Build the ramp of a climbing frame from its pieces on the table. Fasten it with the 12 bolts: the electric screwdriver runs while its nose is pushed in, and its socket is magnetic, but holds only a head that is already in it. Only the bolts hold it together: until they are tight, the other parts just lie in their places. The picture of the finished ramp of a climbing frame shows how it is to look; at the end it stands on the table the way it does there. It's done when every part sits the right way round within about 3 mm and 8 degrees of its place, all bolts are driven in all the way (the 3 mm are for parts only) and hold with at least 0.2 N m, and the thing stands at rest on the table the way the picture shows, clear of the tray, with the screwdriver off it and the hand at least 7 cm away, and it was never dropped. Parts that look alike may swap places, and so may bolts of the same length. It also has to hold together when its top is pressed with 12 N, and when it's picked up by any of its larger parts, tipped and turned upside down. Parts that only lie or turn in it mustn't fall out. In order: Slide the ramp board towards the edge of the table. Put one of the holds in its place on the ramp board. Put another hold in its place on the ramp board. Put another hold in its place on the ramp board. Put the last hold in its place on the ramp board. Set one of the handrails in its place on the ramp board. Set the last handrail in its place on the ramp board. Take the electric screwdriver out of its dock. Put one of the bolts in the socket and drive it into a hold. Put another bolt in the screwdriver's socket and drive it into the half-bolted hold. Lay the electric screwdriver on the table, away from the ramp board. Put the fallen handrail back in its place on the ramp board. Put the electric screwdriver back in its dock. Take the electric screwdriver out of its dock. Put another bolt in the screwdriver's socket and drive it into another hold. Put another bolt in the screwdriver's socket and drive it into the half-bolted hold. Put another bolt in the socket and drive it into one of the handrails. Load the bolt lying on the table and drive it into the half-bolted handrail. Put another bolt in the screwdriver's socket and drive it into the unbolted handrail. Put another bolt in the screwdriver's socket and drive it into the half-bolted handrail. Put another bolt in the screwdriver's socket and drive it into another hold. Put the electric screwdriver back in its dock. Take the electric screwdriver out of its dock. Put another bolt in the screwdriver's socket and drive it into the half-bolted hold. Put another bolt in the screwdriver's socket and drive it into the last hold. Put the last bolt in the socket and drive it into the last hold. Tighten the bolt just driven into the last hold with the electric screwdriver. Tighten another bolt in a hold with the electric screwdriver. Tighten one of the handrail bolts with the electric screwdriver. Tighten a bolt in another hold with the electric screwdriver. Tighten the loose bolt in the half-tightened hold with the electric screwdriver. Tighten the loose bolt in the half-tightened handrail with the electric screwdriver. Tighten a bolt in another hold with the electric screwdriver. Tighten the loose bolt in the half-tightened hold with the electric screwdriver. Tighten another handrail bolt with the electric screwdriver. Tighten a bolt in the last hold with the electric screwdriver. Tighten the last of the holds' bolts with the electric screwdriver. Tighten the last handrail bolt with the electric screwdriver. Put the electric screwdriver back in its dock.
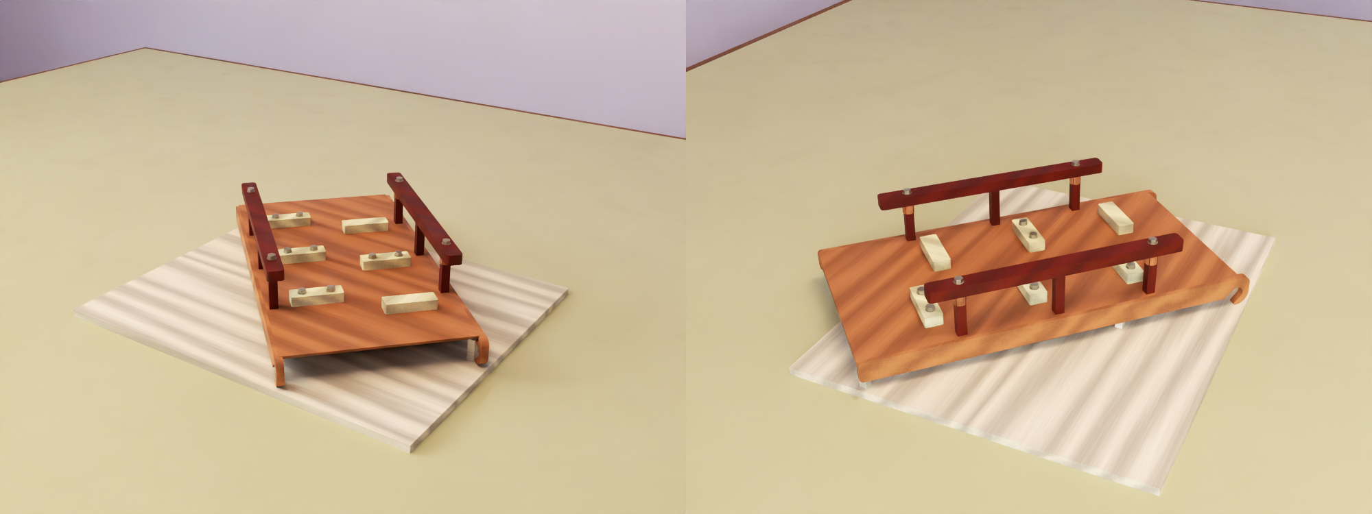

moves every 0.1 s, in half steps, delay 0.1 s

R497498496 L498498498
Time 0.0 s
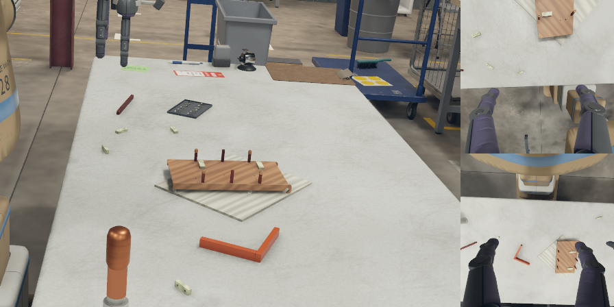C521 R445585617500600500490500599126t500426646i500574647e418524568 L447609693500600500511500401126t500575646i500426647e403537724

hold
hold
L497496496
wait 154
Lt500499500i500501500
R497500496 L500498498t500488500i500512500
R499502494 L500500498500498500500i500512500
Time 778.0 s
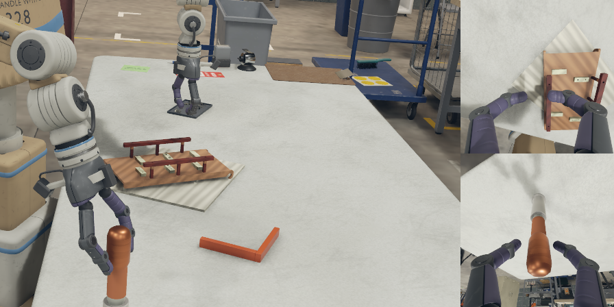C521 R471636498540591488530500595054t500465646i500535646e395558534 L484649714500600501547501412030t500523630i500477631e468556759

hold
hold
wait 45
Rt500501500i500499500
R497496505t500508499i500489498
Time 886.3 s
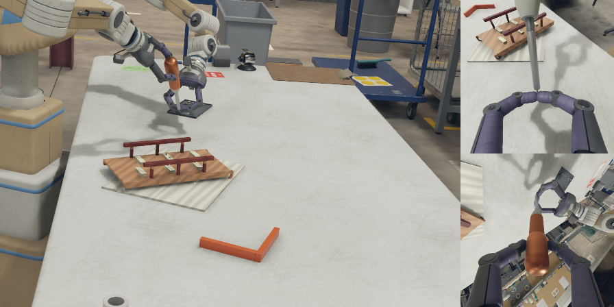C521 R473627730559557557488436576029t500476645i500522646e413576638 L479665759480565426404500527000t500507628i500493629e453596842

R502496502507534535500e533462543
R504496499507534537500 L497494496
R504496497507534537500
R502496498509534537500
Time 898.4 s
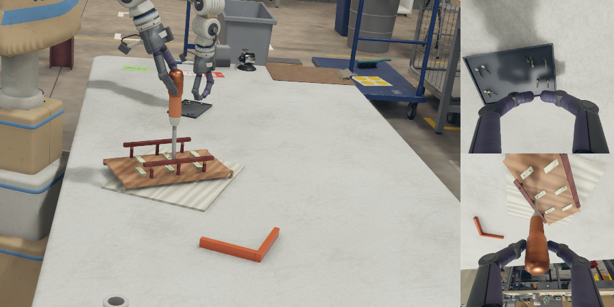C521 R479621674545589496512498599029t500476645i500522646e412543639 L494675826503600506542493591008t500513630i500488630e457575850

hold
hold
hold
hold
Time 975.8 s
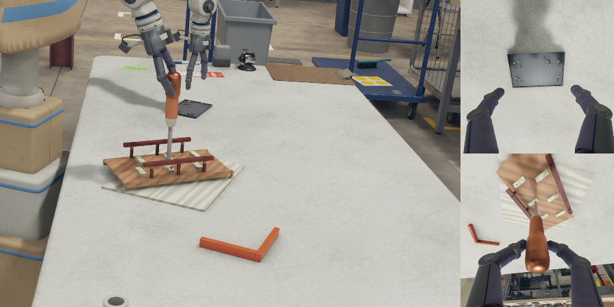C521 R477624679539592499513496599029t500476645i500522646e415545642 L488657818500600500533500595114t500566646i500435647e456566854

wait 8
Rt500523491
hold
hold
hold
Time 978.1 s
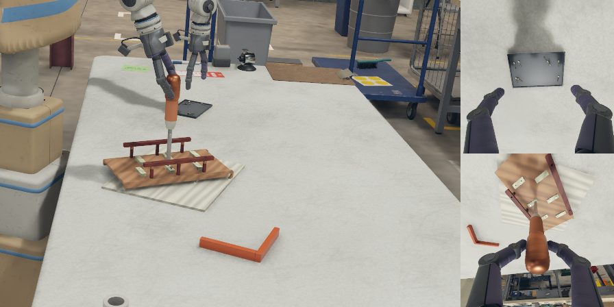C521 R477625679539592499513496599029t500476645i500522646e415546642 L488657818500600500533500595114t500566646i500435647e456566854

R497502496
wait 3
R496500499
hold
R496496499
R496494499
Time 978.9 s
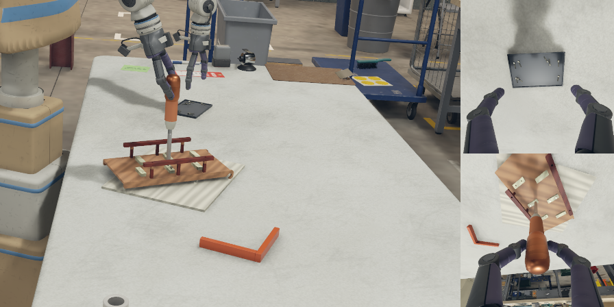C521 R477625679539592499513496599029t500476645i500522646e415546642 L488657818500600500533500595114t500566646i500435647e456566854

hold
R498498498
hold
R496498499
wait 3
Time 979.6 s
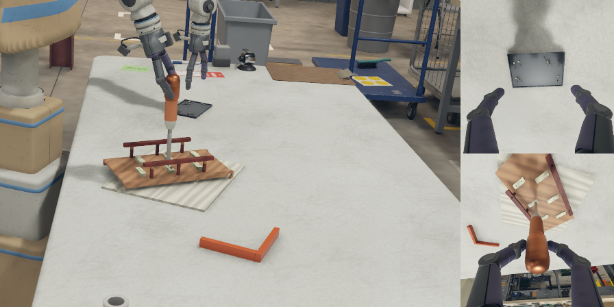C521 R477625679539592499513496599029t500476645i500522646e415546642 L488657818500600500533500595114t500566646i500435647e456566854

hold
hold
hold
hold
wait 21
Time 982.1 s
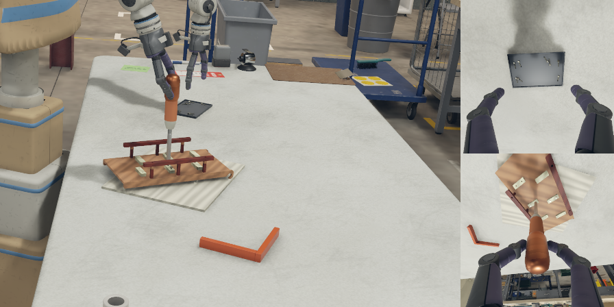C521 R477625679539592499513496599029t500476645i500522646e415546642 L488657818500600500533500595114t500566646i500435647e456566854

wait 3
R498494498
R498492498
R498492498
hold
hold
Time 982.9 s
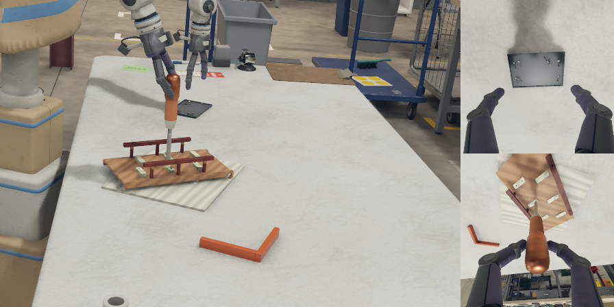C521 R477625679539592499513496599029t500476645i500522646e415546642 L488657818500600500533500595114t500566646i500435647e456566854

hold
R498496498
R498498498
R498500498
R496500499
hold
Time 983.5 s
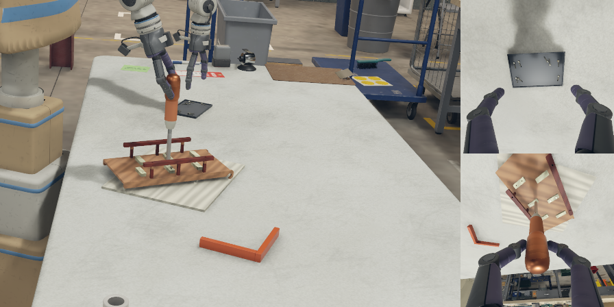C521 R477625679539592499513496599029t500476645i500522646e415546642 L488657818500600500533500595114t500566646i500435647e456566854

hold
R498496498
hold
hold
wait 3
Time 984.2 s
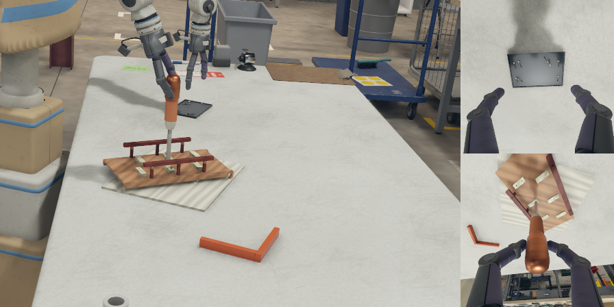C521 R477625678539592499513496599029t500476645i500522646e415546641 L488657818500600500533500595114t500566646i500435647e456566854

hold
hold
hold
hold
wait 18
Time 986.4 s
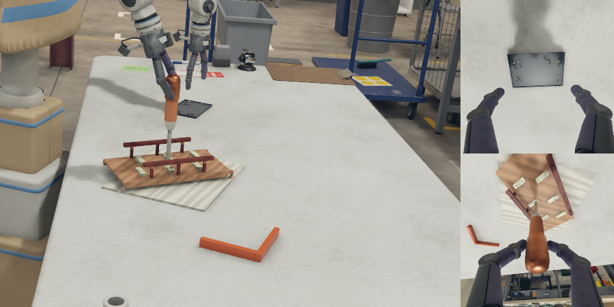C521 R477625678539592499513496599029t500476645i500522646e415546641 L488657818500600500533500595114t500566646i500435647e456566854

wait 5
R496498499
R496502499
R496506499
R498508498
R498508498
hold
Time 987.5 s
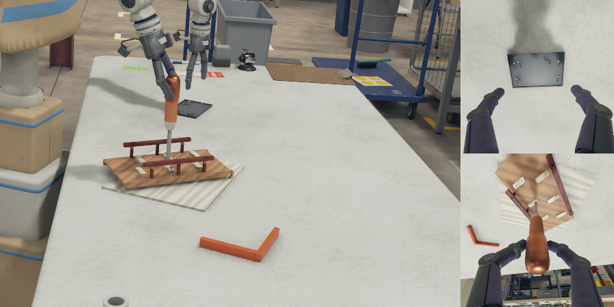C521 R477626679540592499513496599029t500476645i500522646e415547641 L488657818500600500533500595114t500566646i500435647e456566854

hold
R496504499
hold
R494506499
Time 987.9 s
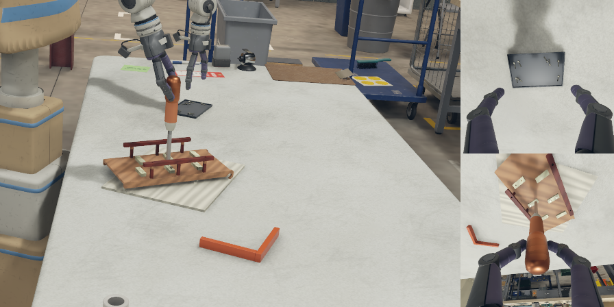C521 R477626679540592499513496599029t500476645i500522646e415547641 L488657818500600500533500595114t500566646i500435647e456566854

hold
hold
hold
hold
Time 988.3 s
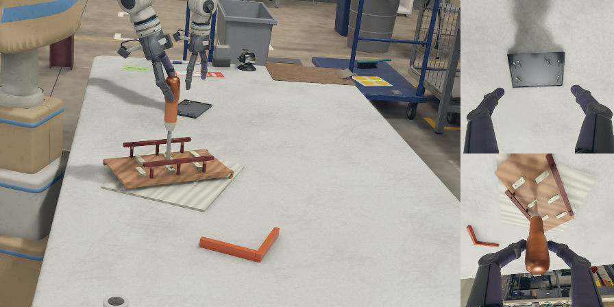C521 R477626679540592499513496599029t500476645i500522646e415547641 L488657818500600500533500595114t500566646i500435647e456566854

hold
hold
R496506499
hold
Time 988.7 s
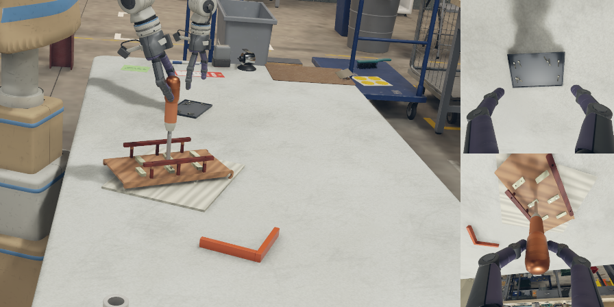C521 R477626679540592499513496599029t500476645i500522646e415547641 L488657818500600500533500595114t500566646i500435647e456566854

R498506498
hold
hold
hold
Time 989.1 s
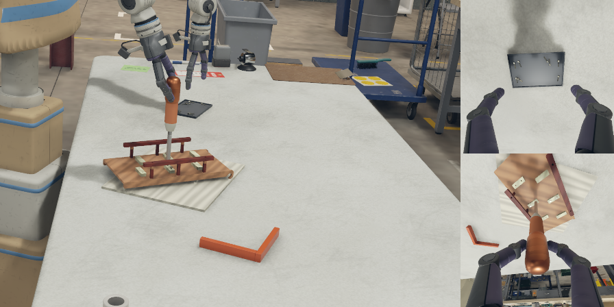C521 R477627679540592499513496599029t500476645i500522646e415547642 L488657818500600500533500595114t500566646i500435647e456566854

R494502499
R495498497
R495494497
hold
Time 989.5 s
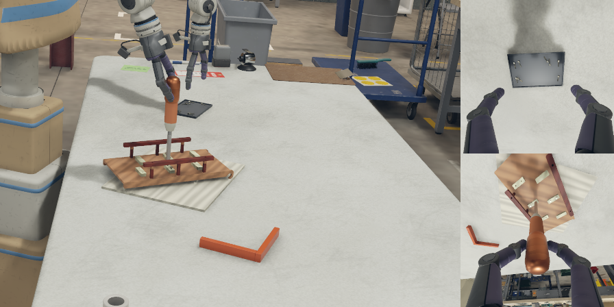C521 R477627679540592499513496599029t500476645i500522646e415547641 L488657818500600500533500595114t500566646i500435647e456566854

R496498499
hold
hold
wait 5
R498482498
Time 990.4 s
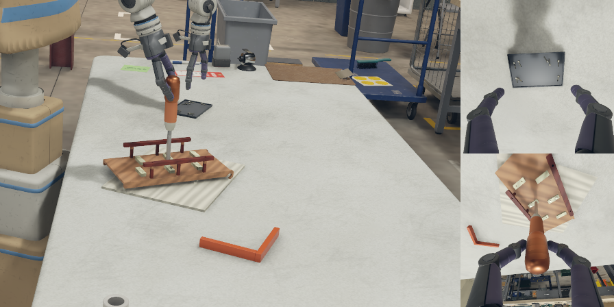C521 R477626678539592499513496599029t500476645i500522646e415547641 L488657818500600500533500595114t500566646i500435647e456566854

R498454500
R498448500500500498500
R494468501
R496490501
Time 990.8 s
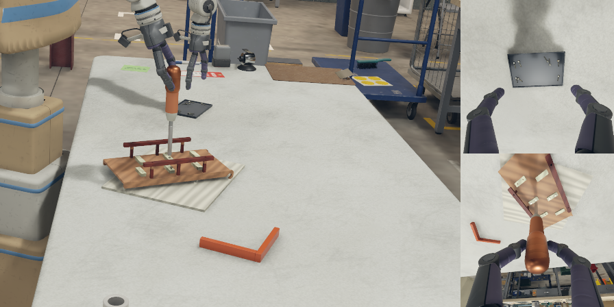C521 R477620678540592499513496599029t500476645i500522646e414543642 L488657818500600500533500595114t500566646i500435647e456566854

hold
hold
hold
hold
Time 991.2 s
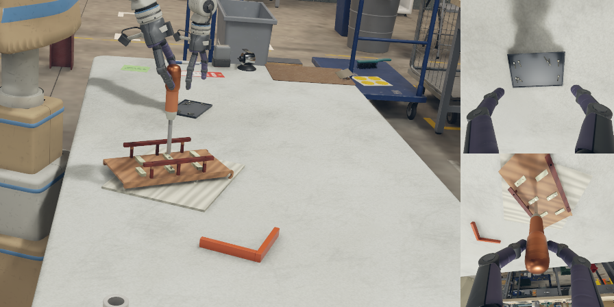C521 R477619679540592498513496599029t500476645i500522646e414543642 L488657818500600500533500595114t500566646i500435647e456566854

hold
hold
hold
hold
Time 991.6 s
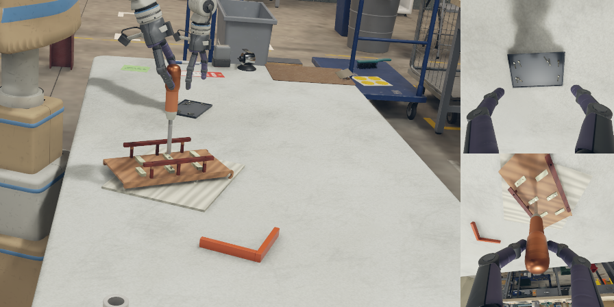C521 R477619679540592498513496599029t500476645i500522646e414543642 L488657818500600500533500595114t500566646i500435647e456566854

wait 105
L498498498500502498500t500491500i500506500
L498500500500508498500t500486500i500511500
L497504505502518498500i500511500
L498510511501536496500i500511500
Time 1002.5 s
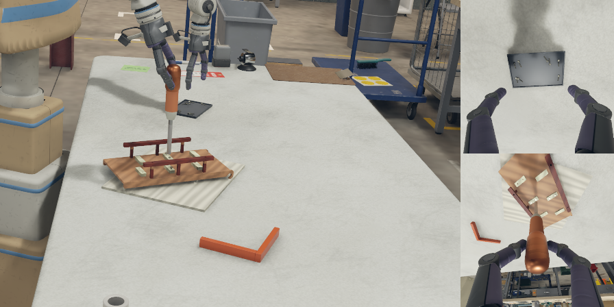C521 R477619679540592498513496599029t500476645i500522646e414543642 L488658818500600500535500594101t500558646i500440647e456566855

L499516515501550494500t500497500i500510500
L499520516501558494500t500497500i500504500
L499520516503560493500t500495500i500504500
L499520516505562493500t500501500i500507499
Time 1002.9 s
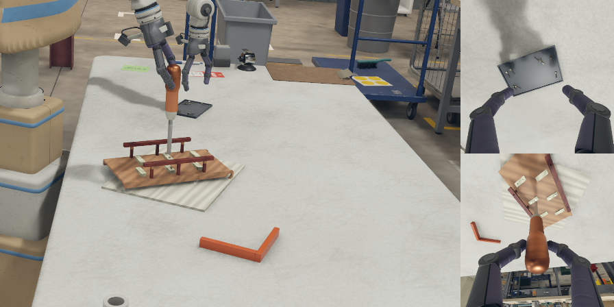C521 R477619679540592498513496599029t500476645i500522646e414543642 L489661821504600500562498578082t500551646i500452647e454567857

L499518516505560493500t500494500i500517498
L499518516505562493500t500487499i500524496e497500505
L499518516505560493500t500498500i500495501
L499518515505558495500
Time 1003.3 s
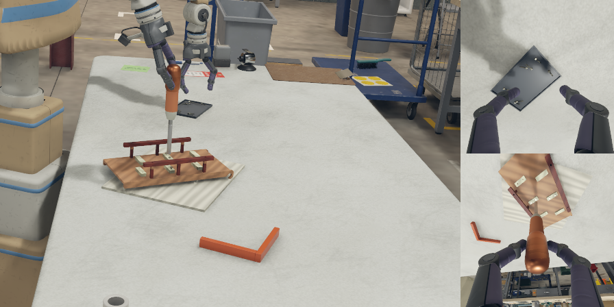C521 R477619679540592498513496599029t500476645i500522646e414543642 L489665824507600501587493549067t500546646i500463646e453568859

L499520515505554495500
L500524510505538495500
L499524504503522495500
L498518500
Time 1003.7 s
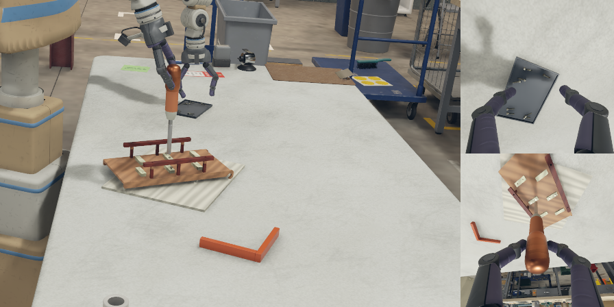C521 R477619679540592498513496599029t500476645i500522646e414543642 L490671827511599501599489510075t500546646i500455647e452569860

L496512501
L498508500500500500500
L498508498
L500508498
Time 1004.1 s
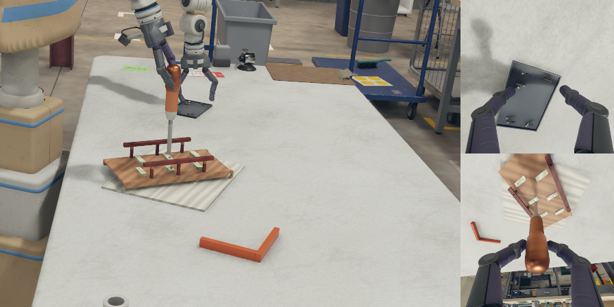C521 R477619679540592498513496599029t500476645i500522646e414543642 L490675828512599501599488505075t500546646i500455647e452571859

L500506500
L504504501
L511504502
L515502501
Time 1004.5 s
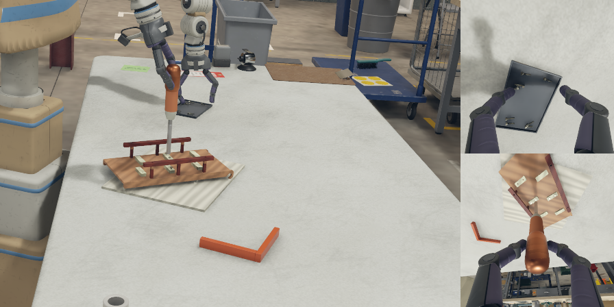C521 R477619679540592498513496599029t500476645i500522646e414543642 L490675828511599501599489505076t500546646i500454646e452572858

L516502501
L516504501i500505501
L516504501i500507501
L517504503i500508501
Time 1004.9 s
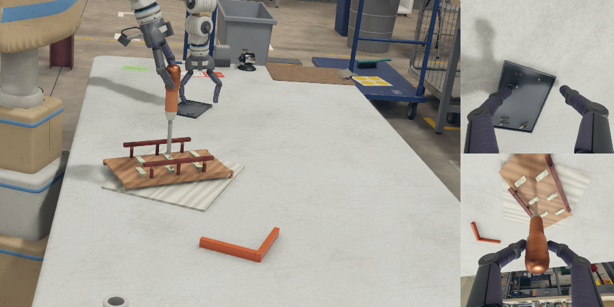C521 R477619678540592498513496599029t500476645i500522646e414543642 L494675828510599501599490505081t500546646i500449646e454572856

L517504503i500509501
L513504502i500509501
L506502501i500509501
L502500502i500508501
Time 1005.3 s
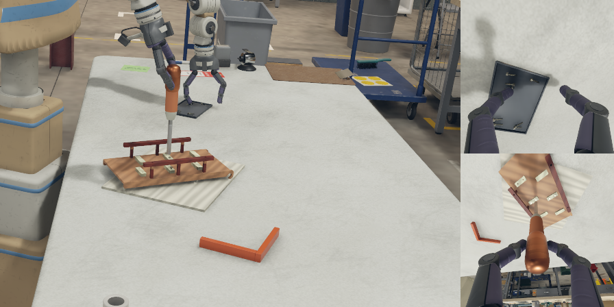C521 R477619678540592498513496599029t500476645i500522646e414543642 L496675828510599501599490505079t500546646i500451646e455572855

Rt500524490 L500494502
L500480500
L498466498i500500501
L496454499i500496500
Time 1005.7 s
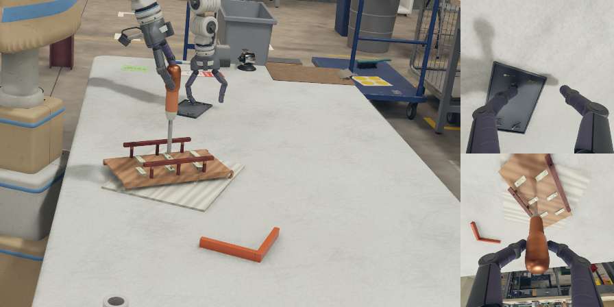C521 R477619679539592498513496599029t500476645i500522646e414543642 L497675828511599501599489505071t500547646i500459647e455572855

L495452497i500495500
L498460498
L500472498
hold
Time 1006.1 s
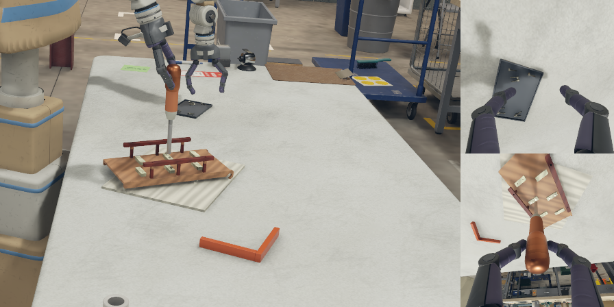C521 R477619679540592498513496599029t500476645i500522646e414543642 L497666828512599501599488505075t500547646i500455647e453567858

hold
hold
L496496501
hold
hold
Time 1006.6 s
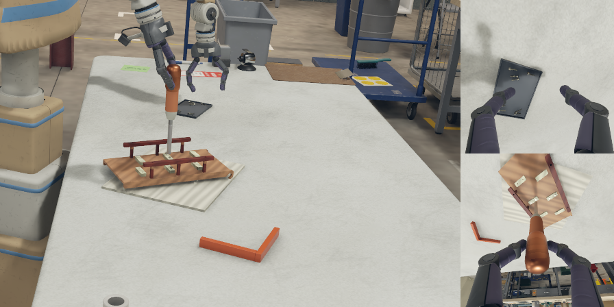C521 R477619679540592498513496599029t500476645i500522646e414543642 L498665828512599501599488506076t500547646i500454647e453567858

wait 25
Lt500494495i500508491
L496496499500504500500t500490490i500511486
L493498497502516502500t500487485i500512485
L487500498505538503500t500489488i500511491e508492490
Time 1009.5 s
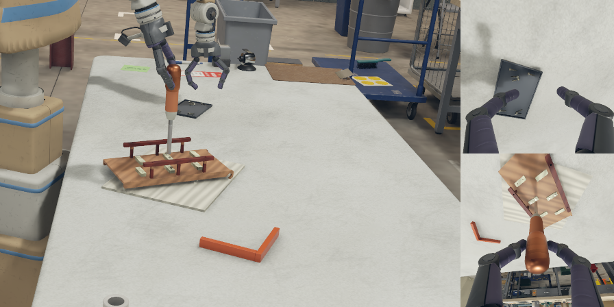C521 R477619679540592498513496599029t500476645i500522646e414543642 L497665828512599501599488503057t500538639i500465637e453567858

Re501496504 L481502497507562505500t500492493i500511496
L477502498509582506500t500496498i500510499
L477504498509592506500t500498500i500512500
L475508499510596508500t500496500i500512500
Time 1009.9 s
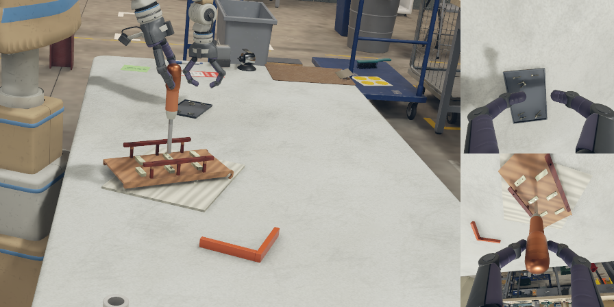C521 R477619679540592498513496599029t500476645i500522646e414542642 L494666828508600501590493457035t500528630i500477631e454564857

L475508497510600508500t500494500i500505500e506508491
L475506497508600509500t500487500i500505500
L475508499506598509500t500489500e505512493
L477508498504590509500t500499499i500502499
